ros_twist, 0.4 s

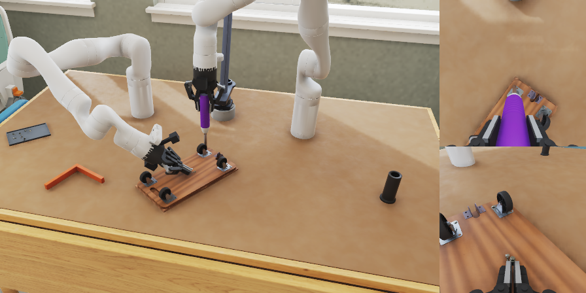R 430 -37 40, -27 72 -64, 94 35 0, 2. L 279 -4 199, 1 -2 -100, 0 100 -2, 36. Camera 1430 303 868, -80 -18 -57, -22 98 0

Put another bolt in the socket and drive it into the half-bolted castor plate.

right_twist: {linear: {x: 0.000, y: 0.000, z: 0.000}, angular: {x: 0.00, y: 0.00, z: 0.00}}
right_gripper: {position: 0.000}
left_twist: {linear: {x: 0.000, y: 0.000, z: 0.000}, angular: {x: 0.00, y: 0.00, z: 0.00}}
left_gripper: {position: 0.027}
